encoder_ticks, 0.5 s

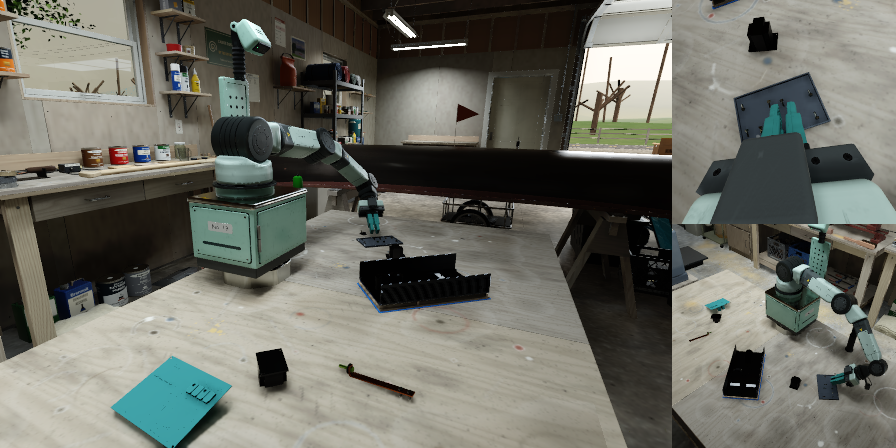R joints -89 90 -26 41 -6 90 139, 199 461 43, 41 -65 -64, -85 -53 0, 11. Camera 613 -800 418, -40 88 -26, 91 42 1
1034,3070,1749,2509,1984,3072,3629,11

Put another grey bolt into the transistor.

1036,3078,1750,2496,1984,3075,3630,10
